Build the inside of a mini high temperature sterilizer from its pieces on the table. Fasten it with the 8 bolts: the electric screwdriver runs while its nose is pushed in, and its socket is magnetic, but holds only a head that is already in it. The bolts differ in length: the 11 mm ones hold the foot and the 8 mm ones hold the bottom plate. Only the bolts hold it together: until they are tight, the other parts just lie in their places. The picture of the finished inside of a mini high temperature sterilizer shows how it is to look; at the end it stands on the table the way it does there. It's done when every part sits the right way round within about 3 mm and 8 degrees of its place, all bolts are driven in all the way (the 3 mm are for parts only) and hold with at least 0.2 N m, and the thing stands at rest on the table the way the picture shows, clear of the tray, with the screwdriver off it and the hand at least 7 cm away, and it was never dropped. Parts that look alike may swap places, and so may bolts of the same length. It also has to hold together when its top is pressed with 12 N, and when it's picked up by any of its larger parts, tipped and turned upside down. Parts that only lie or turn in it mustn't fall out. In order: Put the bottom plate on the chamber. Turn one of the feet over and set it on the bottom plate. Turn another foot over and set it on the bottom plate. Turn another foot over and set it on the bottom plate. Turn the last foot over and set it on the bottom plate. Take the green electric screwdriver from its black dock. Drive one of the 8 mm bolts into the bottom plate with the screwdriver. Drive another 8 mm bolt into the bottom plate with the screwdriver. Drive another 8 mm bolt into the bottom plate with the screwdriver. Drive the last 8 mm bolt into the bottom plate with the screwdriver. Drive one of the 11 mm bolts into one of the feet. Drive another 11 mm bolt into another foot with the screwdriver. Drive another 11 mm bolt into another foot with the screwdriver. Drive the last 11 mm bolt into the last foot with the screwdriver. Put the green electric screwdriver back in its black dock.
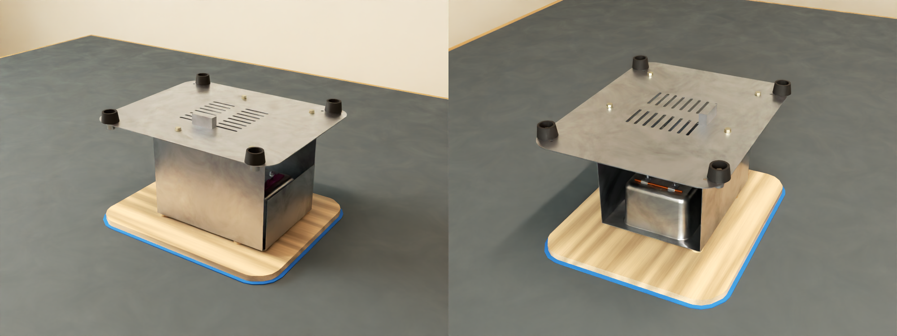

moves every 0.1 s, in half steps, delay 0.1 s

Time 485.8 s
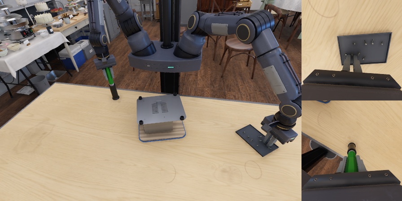C541 R428625447500600500409500458027e436493475 L618664349500600500473500596008e588551398

R501448502
R500428500
R499418502
R497410503
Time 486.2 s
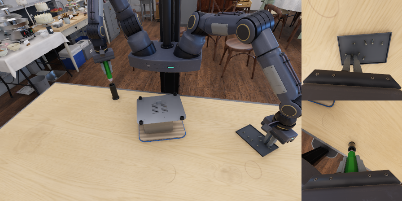C541 R428612447500600500409500459027e437489491 L618664349500600500473500596008e588551398

R499408502
R509416495
R525428485500498500500
R548452470
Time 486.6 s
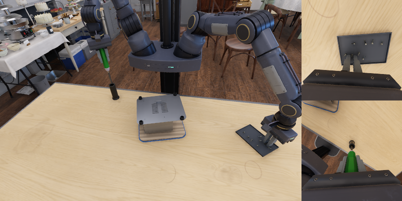C541 R429594446500600500409500458027e436489508 L618664349500600500473500596008e588552398

R569474458500496500500
R588488449500494500500
R593492447
R597494444499496498500
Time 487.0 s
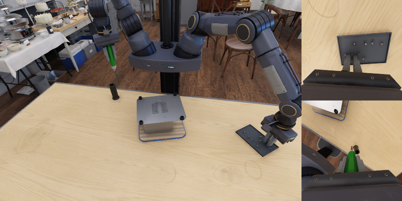C541 R446591435499600500410499455027e439487499 L618664349500600500473500596008e588551398

R592494443499494498500
R592492443
R593490445498496499500e551500436
R595492445498494499500
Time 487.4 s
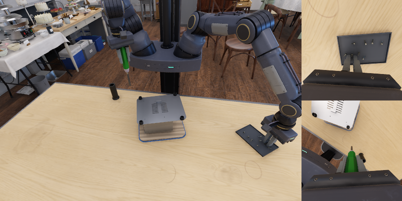C541 R465590423500600500412500453027e447487486 L618664349500600500473500596008e588551398

R593492445
R593492445500496500500
R592490443500494500500
R592492443
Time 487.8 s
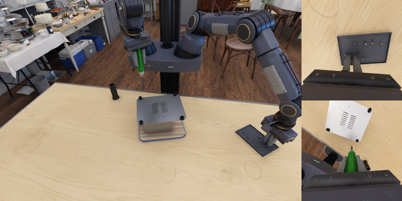C541 R485589411499600500414500449027e459489473 L618664349500600500473500596008e588551398

R594492441498496499500
R596494442498494499500
R593494445499494498500
R595494445499494498500
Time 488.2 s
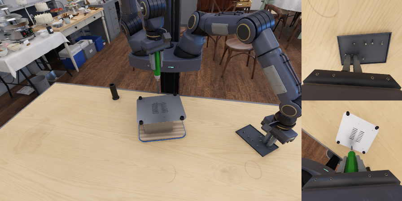C541 R504588399500600500416500446027e471494462 L618664349500600500473500596008e588551398

R593494445
R587492447498496501500
R589492446498494501500
R591492446
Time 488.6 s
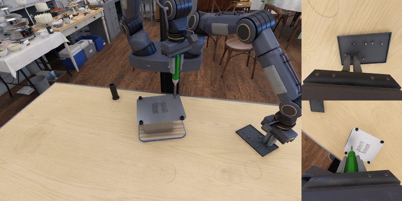C541 R524587387499600500418500443027e484504451 L618664349500600500473500596008e588551398

R592492443499496498500
R586490445499494498500
R577492450
R564494460498496499500
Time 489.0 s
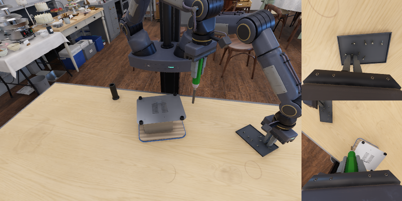C541 R542586376500600501420500441027e498521441 L618664349500600500473500596008e588551398

R550494470
R530494481
hold
R501496502
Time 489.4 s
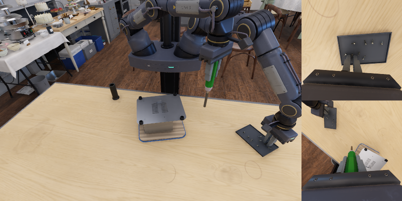C541 R549585371500600500420500440027e505535436 L618664349500600500473500596008e588551398

hold
L499500502500500500492
hold
hold
hold
